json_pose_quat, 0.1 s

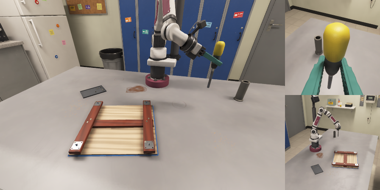R 237 299 251, -26 83 -50, 95 30 -1, 29. Camera 867 158 434, -81 -26 -52, -29 96 -2
{"arm": {"position": [0.237, 0.299, 0.251], "rotation": [0.405, -0.514, -0.697, -0.295], "gripper": 0.029}}

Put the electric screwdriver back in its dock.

{"arm": {"position": [0.211, 0.346, 0.261], "rotation": [0.421, -0.481, -0.716, -0.280], "gripper": 0.000}}
